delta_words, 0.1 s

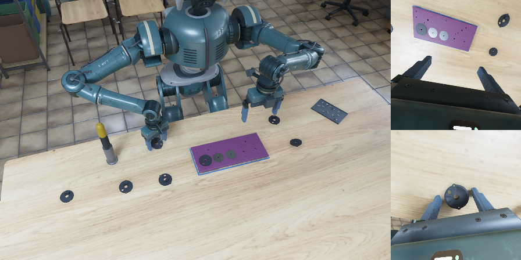R -160 1017 775, 0 100 0, -73 0 -68, 72. L 236 759 708, 0 100 0, 95 0 31, 110. Base. Camera 1031, 1 77 64, 100 -1 0

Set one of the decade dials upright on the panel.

R right 0 close 40 L right 0 B500500500
